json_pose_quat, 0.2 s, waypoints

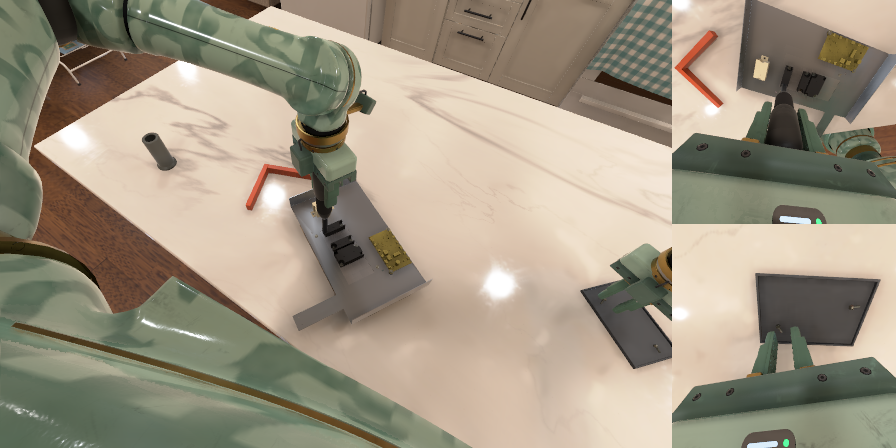R 537 -340 33, 0 0 -100, -54 -84 0, 20. L 407 205 181, 0 2 -100, -52 -86 -1, 34. Base. Head 28 58. Camera 126 32 600, 47 25 -85, 47 -88 0
{"right": {"position": [0.537, -0.340, 0.033], "rotation": [0.002, 0.959, -0.283, 0.002], "gripper": 0.020}, "left": {"position": [0.407, 0.205, 0.181], "rotation": [0.008, -0.963, 0.269, 0.004], "gripper": 0.034}, "base": [0.000, 0.000, 0.000], "head": [0.490, 1.011]}

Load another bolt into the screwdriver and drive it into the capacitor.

{"right": {"position": [0.536, -0.338, 0.033], "rotation": [0.002, 0.959, -0.282, 0.001]}, "left": {"position": [0.407, 0.205, 0.178], "rotation": [0.007, -0.963, 0.269, 0.004], "gripper": 0.025}, "head": [0.489, 1.011]}
